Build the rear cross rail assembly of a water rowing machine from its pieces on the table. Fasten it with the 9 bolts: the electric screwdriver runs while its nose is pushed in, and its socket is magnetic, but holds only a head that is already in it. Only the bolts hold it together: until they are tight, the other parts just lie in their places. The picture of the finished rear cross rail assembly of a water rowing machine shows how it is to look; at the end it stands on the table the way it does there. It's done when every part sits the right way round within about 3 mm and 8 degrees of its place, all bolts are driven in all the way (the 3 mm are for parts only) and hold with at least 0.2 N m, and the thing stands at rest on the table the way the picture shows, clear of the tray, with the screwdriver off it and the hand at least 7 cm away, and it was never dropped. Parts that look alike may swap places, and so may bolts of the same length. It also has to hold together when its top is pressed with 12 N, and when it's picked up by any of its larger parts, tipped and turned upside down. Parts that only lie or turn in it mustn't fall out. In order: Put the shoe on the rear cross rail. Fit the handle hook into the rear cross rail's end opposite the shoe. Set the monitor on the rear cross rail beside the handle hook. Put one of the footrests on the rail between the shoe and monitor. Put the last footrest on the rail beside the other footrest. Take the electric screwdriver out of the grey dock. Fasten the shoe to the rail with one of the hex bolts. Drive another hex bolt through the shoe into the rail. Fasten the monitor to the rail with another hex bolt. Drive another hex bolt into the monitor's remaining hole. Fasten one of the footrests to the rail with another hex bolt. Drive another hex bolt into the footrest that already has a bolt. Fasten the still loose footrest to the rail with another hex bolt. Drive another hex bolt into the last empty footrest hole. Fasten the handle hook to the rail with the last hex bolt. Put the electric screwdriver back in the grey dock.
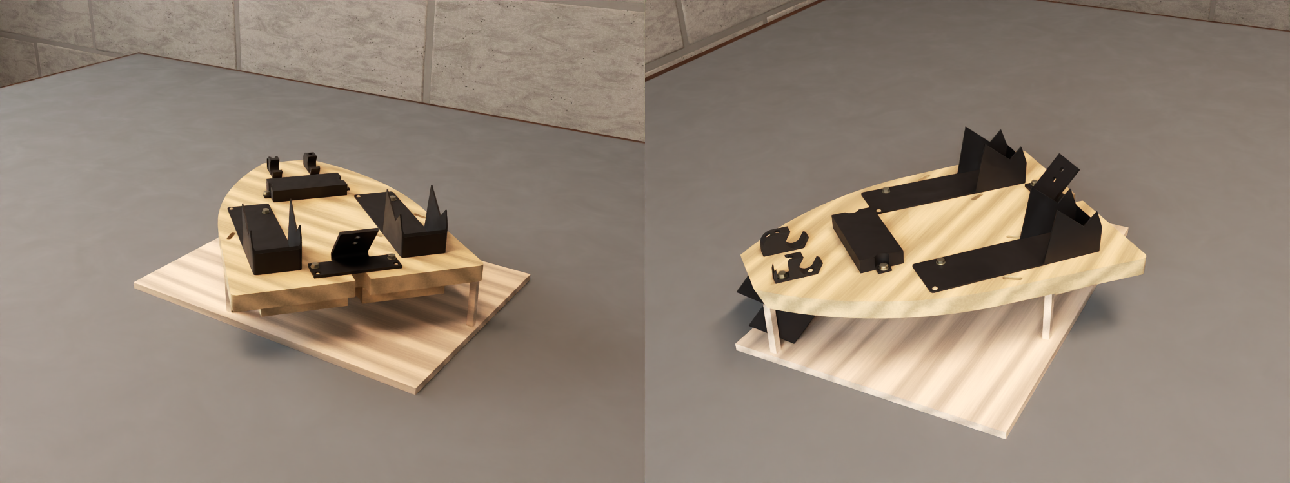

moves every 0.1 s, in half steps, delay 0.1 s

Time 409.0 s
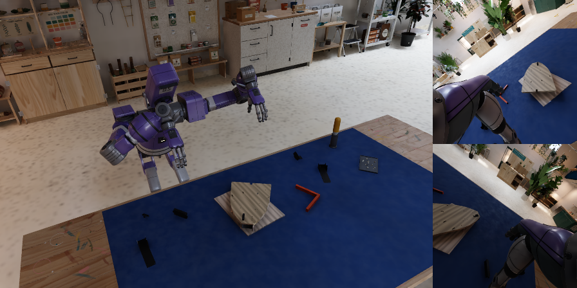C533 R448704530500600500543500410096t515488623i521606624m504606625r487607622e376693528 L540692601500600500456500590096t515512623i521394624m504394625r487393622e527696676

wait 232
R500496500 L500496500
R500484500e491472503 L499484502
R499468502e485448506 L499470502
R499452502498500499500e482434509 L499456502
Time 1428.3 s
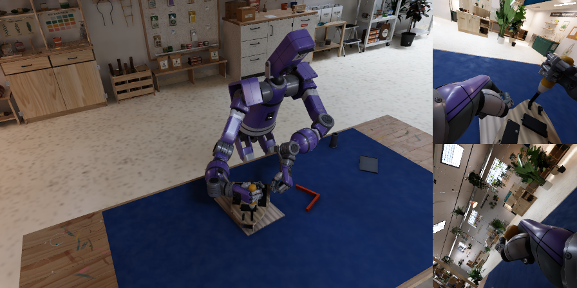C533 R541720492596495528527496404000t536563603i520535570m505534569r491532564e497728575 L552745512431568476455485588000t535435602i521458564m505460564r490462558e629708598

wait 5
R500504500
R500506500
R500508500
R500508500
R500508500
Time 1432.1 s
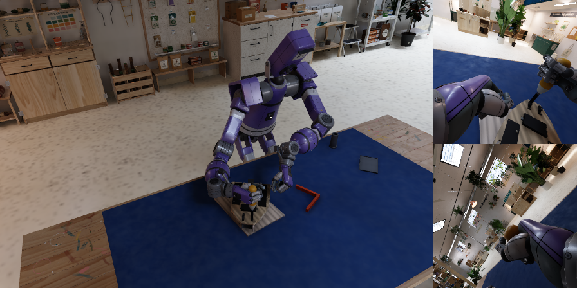C533 R541722492596496527527496404000t536563603i519536570m506534569r491532564e498728575 L552745512431568476455486588000t535435602i521458564m505460564r490462558e629708598

hold
Rr500509489
hold
R500510500
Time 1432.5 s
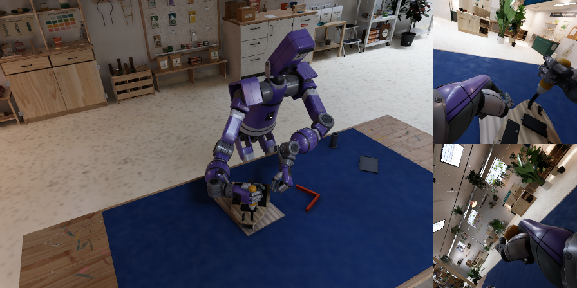C533 R541722492596496527527496404000t536563603i519536570m506534569r491532564e498728575 L552745512431568476455486588000t535435602i521458564m505460564r490462558e629708598

hold
Ri501508487
Rr499509489
hold
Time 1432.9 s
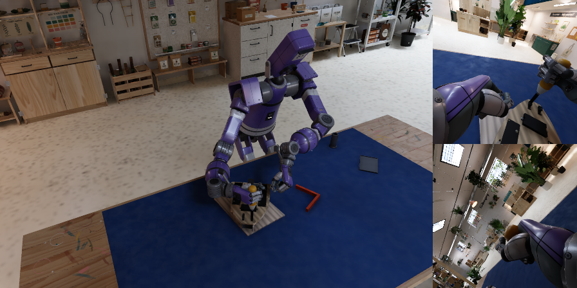C533 R541722492596496528527495404000t536563603i520536570m506534569r491532564e498729575 L552745512431568476455486588000t535435602i521458564m505460564r490462558e629708598

hold
hold
hold
hold
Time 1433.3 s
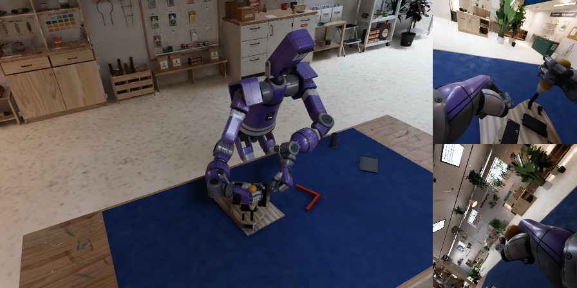C533 R541722492596496528528495404000t536563603i520535570m506534569r491532563e498728575 L552745512431568476455486588000t535435602i521458564m505460564r490462558e629708598

R498510499i502508487r499509490
hold
hold
hold
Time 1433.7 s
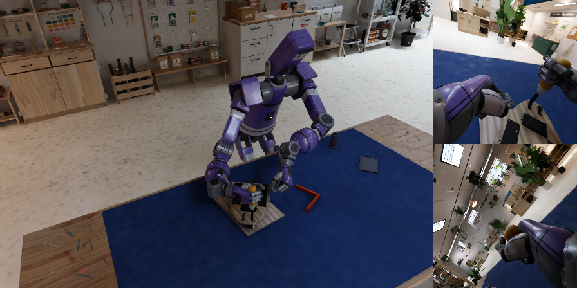C533 R541722492596496528527495404000t536563603i520535570m506534569r491532563e498729575 L552745512431568476455486588000t535435602i521458564m505460564r490462558e629708598

hold
hold
Ri501509487e526514498
R500506500
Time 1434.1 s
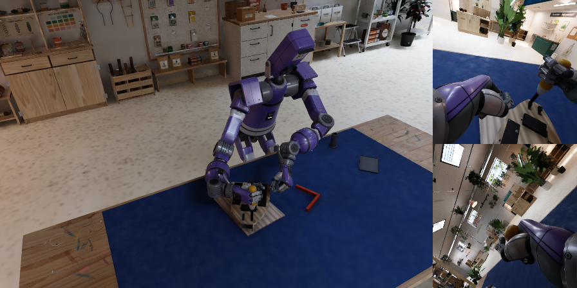C533 R541722492596496528527495404000t536563603i520535570m506534569r491532563e498729575 L552745512431568476455486588000t535435602i521458564m505460564r490462558e629708598

R501500498
R498496499
hold
R500506500
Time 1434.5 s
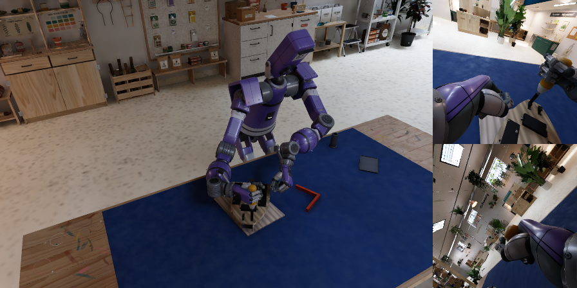C533 R541721492596496528527496404000t536563603i520535570m506534569r491532564e501730575 L552745512431568476455486588000t535435602i521458564m505460564r490462558e629708598

R500512500
R500516500
R500516500m500511492
Ri501509488
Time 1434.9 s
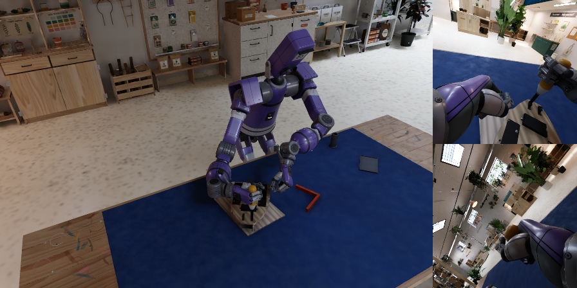C533 R541722492596496528528495404000t536563603i520535570m506534569r491532563e501730575 L552745512431568476455486588000t535435602i521458564m505460564r490462558e629708598

R500510500502502501500
R500506500
R499500497
R499496497
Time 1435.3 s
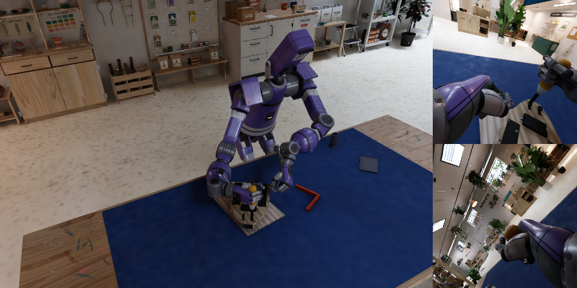C533 R541722493596496528527495404000t536563603i520536570m506535570r491532564e501730575 L552745512431568476455486588000t535435602i521458564m505460564r490462558e629708598

hold
R498504499
R500512500
R500516500m499510491
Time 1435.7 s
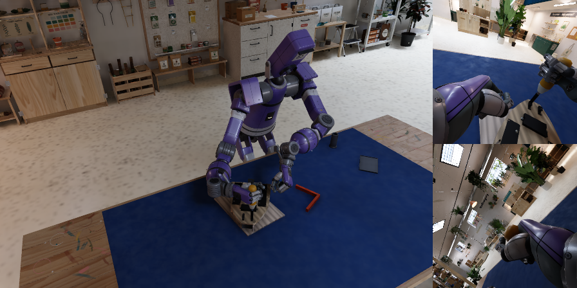C533 R541722492596496527527496404000t536563603i520536570m506535570r491532564e501730575 L552745512431568476455486588000t535435602i521458564m505460564r490462558e629708598

R500514500
hold
hold
R498508499
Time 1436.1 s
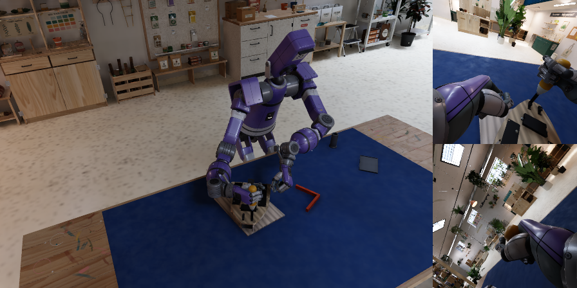C533 R541722492596496528527495404000t536563603i520536570m505534569r491532564e501730575 L552745512431568476455486588000t535435602i521458564m505460564r490462558e629708598

R499500497
R499496497r500509490
hold
R498504499
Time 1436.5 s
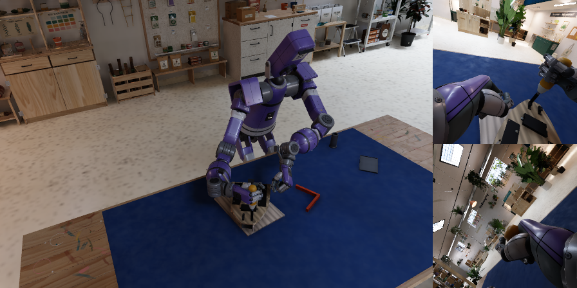C533 R541721492596496527527496404000t536563603i520536570m505534569r491532564e501730575 L552745512431568476455485588000t535435602i521458564m505460564r490462558e629708598

R500512500
R500516500
Rm500510492
hold
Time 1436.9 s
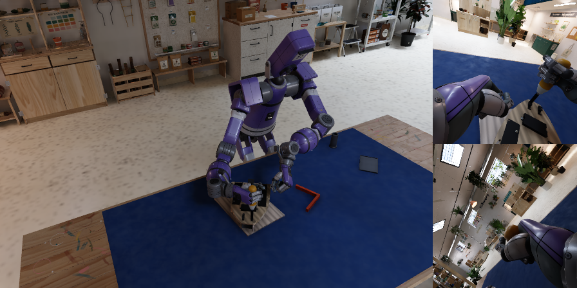C533 R541722492596496528527495404000t536563603i520535570m505534569r491532563e501730575 L552745512431568476455486588000t535435602i521458564m505460564r490462558e629708598

hold
R498506499
R498500499
R498496499
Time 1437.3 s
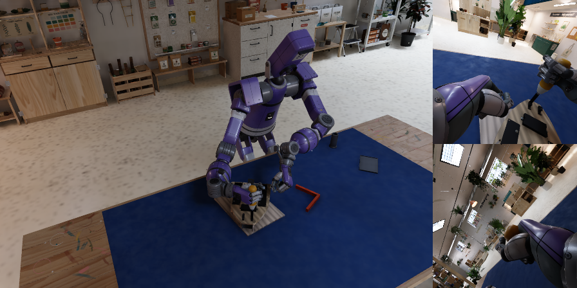C533 R541722492596496527527496404000t536563603i520536570m505535570r491532564e501730575 L552745512431568476455486588000t535435602i521458564m505460564r490462558e629708598

R500498500
R500504500r499509489
R500512500
R500516500
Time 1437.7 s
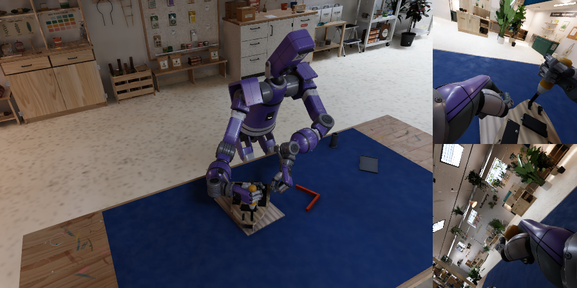C533 R541722492596496527527496404000t536563603i520536570m505535570r491532564e501730575 L552745512431568476455485588000t535435602i521458564m505460564r490462558e629708598

Rm500510491
R498512499
hold
R498506499
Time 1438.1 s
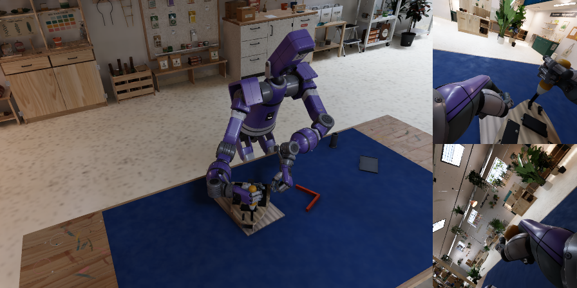C533 R541722492596496528527495404000t536563603i520536570m506534569r491532564e501730575 L552745512431568476455486588000t535435602i521458564m505460564r490462558e629708598

R498500499
R498496499
R498498499
R498504499
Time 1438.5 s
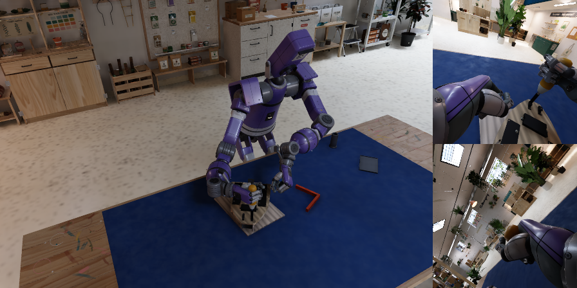C533 R541721492596496528527495404000t536563603i520536570m505534569r491532564e501730575 L552745512431568476455485588000t535435602i521458564m505460564r490462558e629708598

R500512500
R500516500
hold
hold
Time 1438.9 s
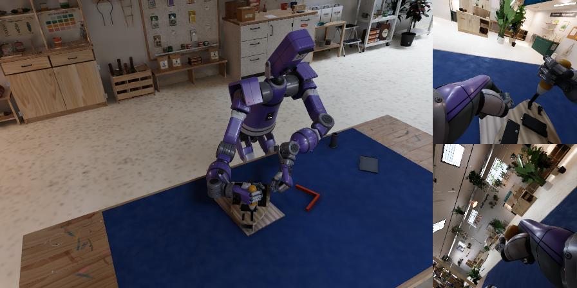C533 R541722493596496528528495404000t536563603i520535570m506534569r491532563e501730575 L552745512431568476455486588000t535435602i521458564m505460564r490462558e629708598

hold
R498506499
R498500499
R498496499
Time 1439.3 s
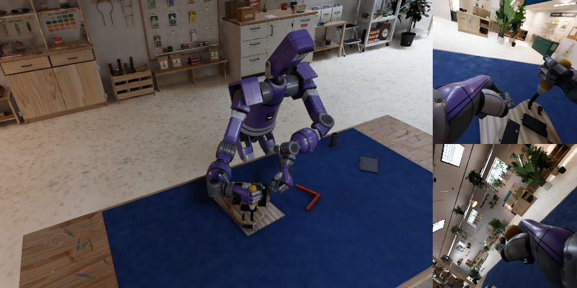C533 R541722493596496528527495404000t536563603i520536570m506534569r491532564e501730575 L552745512431568476455486588000t535435602i521458564m505460564r490462558e629708598

hold
R498504499
R500512500
R500516500
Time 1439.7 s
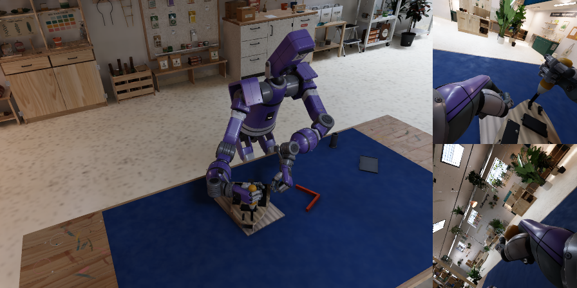C533 R541722492596496527527495404000t536563603i520536570m505534569r491532564e501730575 L552745512431568476455485588000t535435602i521458564m505460564r490462558e629708598

hold
R499512497m500511492
hold
R499506497
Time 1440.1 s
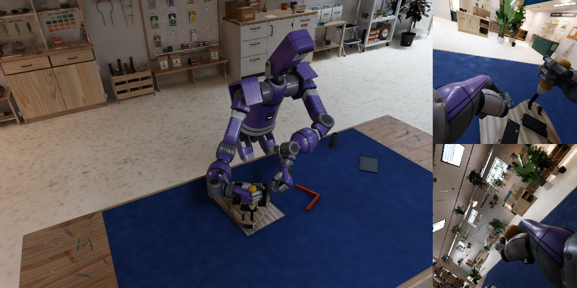C533 R541722492596496528528495404000t536563603i520536570m506534570r491532564e501730575 L552745512431568476455486588000t535435602i521458564m505460564r490462558e629708598

R498500499
R498496499
hold
R501504498
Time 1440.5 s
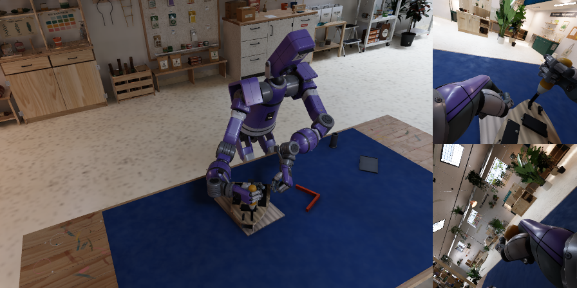C533 R541722492596496527527496404000t536563603i520536570m506535570r491532564e501730575 L552745512431568476455485588000t535435602i521458564m505460564r490462558e629708598

R501512498
R501516498
hold
hold
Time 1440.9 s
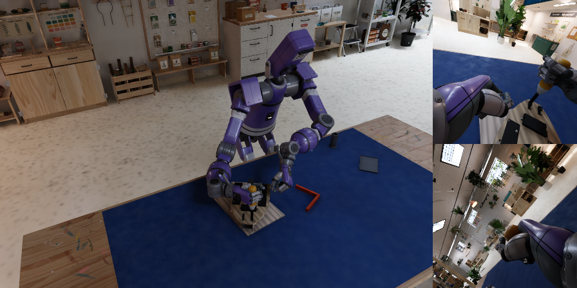C533 R541722492596496528527495404000t536563603i520535570m506534569r491532563e501730575 L552745512431568476455486588000t535435602i521458564m505460564r490462558e629708598

hold
Ri501508487
hold
hold
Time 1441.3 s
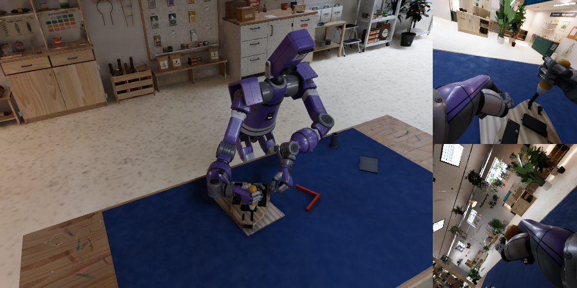C533 R541722492596496527527496404000t536563603i520536570m506534570r491532564e501730575 L552745512431568476455486588000t535435602i521458564m505460564r490462558e629708598

hold
hold
hold
hold
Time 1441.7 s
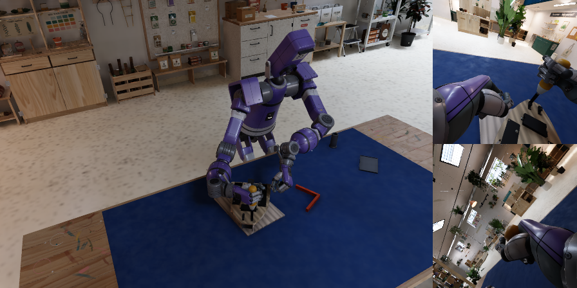C533 R541722492596496527527496404000t536563603i520536570m506534570r491532564e501730575 L552745512431568476455486588000t535435602i521458564m505460564r490462558e629708598

Rm499510491
R501508498502500501500
R503506499
R504504499501500503500
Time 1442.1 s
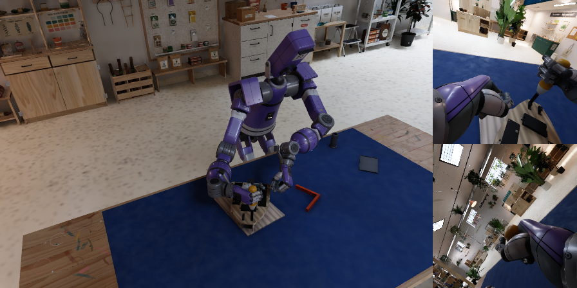C533 R541722492596497527527496404000t536563603i520536570m505534569r491532564e501730575 L552745512431568476455486588000t535435602i521458564m505460564r490462558e629708598

R504504499501500503500r499509490
R504502499501500503500m500510491
R504500499501500503500
R503498499
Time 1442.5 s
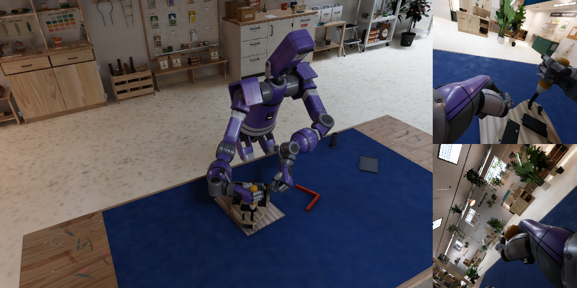C533 R542722492596499527527497404000t536563603i520535570m505534569r491532564e501730575 L552745512431568476455486588000t535435602i521458564m505460564r490462558e629708598

R498498499
R496494501501500496500
R494492500499500496500
R493488502499500496500
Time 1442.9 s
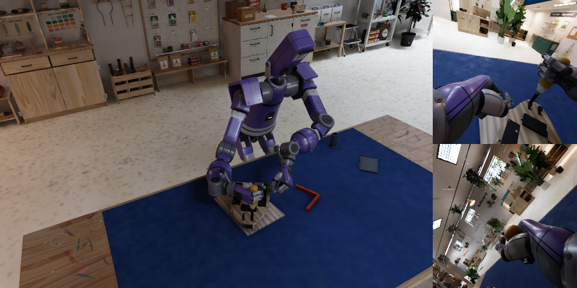C533 R542722492596497527527497404000t536563603i520535570m505534569r491532564e501730575 L552745512431568476455485588000t535435602i521458564m505460564r490462558e629708598

R495486503499500496500
R497486501
R500488500
R500488500
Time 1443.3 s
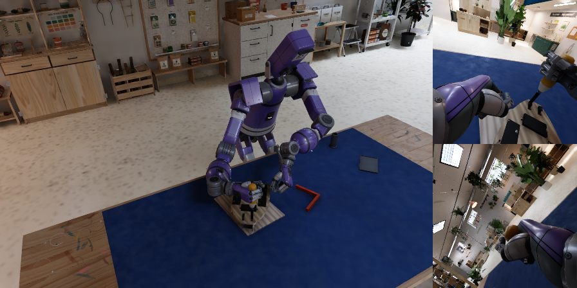C533 R541719492596495527527496404000t536563603i520535570m505534569r491532564e501730575 L552745512431568476455486588000t535435602i521458564m505460564r490462558e629708598

R499490502
R499488502
R500488500
R500492500
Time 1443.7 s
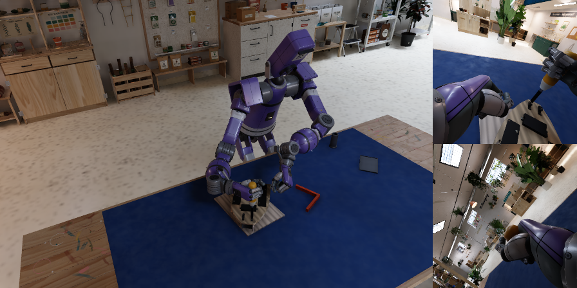C533 R541717492596495527527496404000t536563603i520535570m505534569r491532564e500730575 L552745512431568476455485588000t535435602i521458564m505460564r490462558e629708598

hold
hold
Rr500509489
hold
Rm501510492
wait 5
Rm500510491
hold
hold
Rm499510492
hold
hold
hold
hold
Rr499509490
Ri502508487
hold
hold
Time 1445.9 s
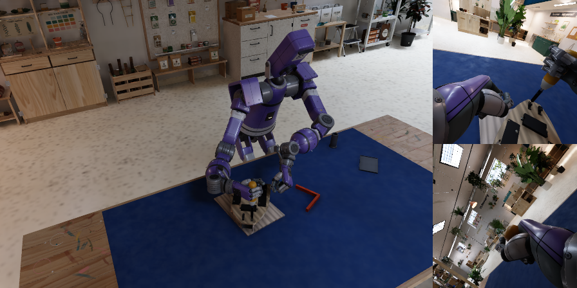C533 R541716492596495527527496404000t536563603i520536570m505534569r491532564e500730575 L552745512431568476455485588000t535435602i521458564m505460564r490462558e629708598

Rm500510491
hold
hold
hold
hold
hold
hold
hold
Ri501509488
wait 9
Ri501508487
Rm501510491
hold
hold
hold
hold
Rm500510492
hold
hold
hold
R500492500m499510491 L502500507500502500500
R500478500 L506504521500504500500e524496504
R499460502 L512510540500508500500
R501444503 L521516559500514500500
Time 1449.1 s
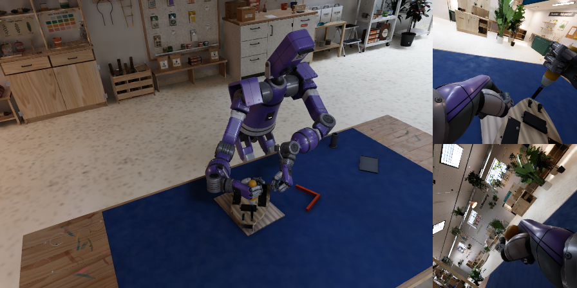C533 R541714492596495527527496404000t536563603i520536570m505534569r491532564e500730575 L553746515431568477457486589000t535435602i521458564m505460564r490462558e631708598

R502440513499498502500 L526522576500520500500
R507452536499494502500 L527522585500522500500e572512536
R510470564500490500500r500509489 L528522593502522501500
R514490585500486500500e478530554 L528522593502522501500
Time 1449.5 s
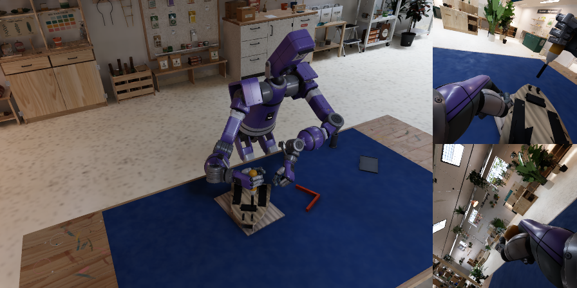C533 R542703497595495530530497405000t536563603i520536570m505534569r491532564e497729576 L558750531428568486469486594000t535435602i521458564m505460564r490462558e644711604

R517504596500484500500 L527522591502522501500
R518506599500482500500 L524516580500520500500
R518508599500482500500 L520512568500518500500e547494530
R518508599498482499500 L515508549500514500500
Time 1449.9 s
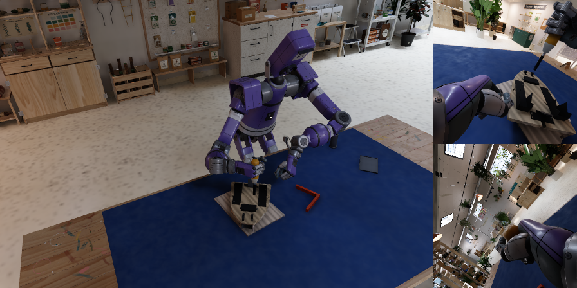C533 R545703517592495540540497408000t536563603i520536570m505534569r491532563e493736588 L563754549427568497482486597000t535435602i521458564m505460564r490462558e657714613

R516508598498482499500m500510492 L511504531502508501500
R514510597500480500500 L504502514502504501500
R512510597500482500500
R512510592500484500500
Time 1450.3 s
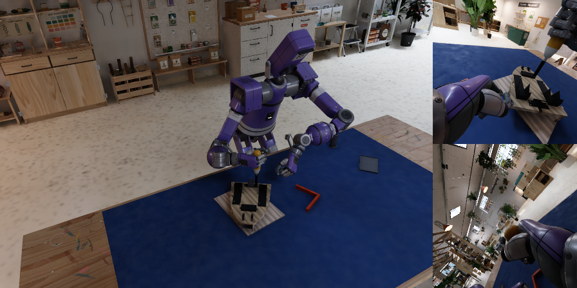C533 R548705538586494551551497414000t536563603i520536570m505534570r491532563e492742601 L564754555427568501487486598000t535435602i521458564m505460564r490462558e662713617

R510508577500486500500
R508506553500488500500
R504504533m501510491
R501502515497496501500
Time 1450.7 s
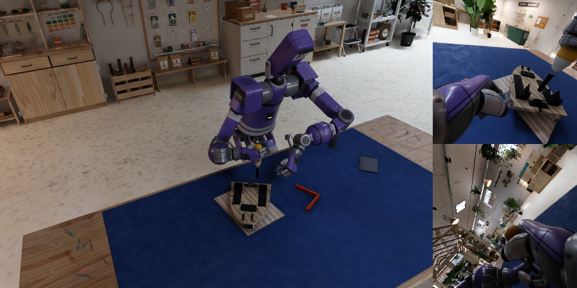C533 R550707553582493557557497418000t536563603i520536570m505534570r491532563e491745611 L564755555427568501487485598000t535435602i521458564m505460564r490462558e662713617

hold
Rr499509490
hold
Rm500510491
hold
